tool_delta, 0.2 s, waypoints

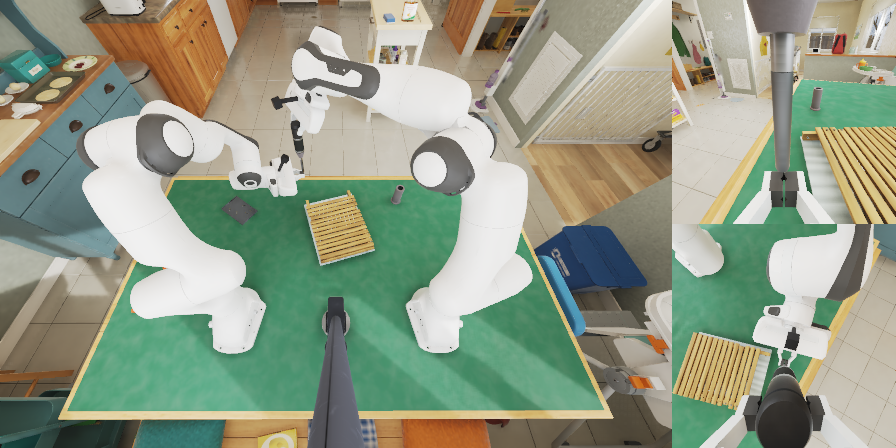R -138 511 686, -42 88 -24, -50 0 86, 36. L -152 741 681, 96 14 26, 26 -1 -97, 2. Head 0 60. Camera 1656, 0 87 50, 100 0 0

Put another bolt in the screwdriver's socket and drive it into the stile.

R497500505500500500490 L502500500500500500498 E500500
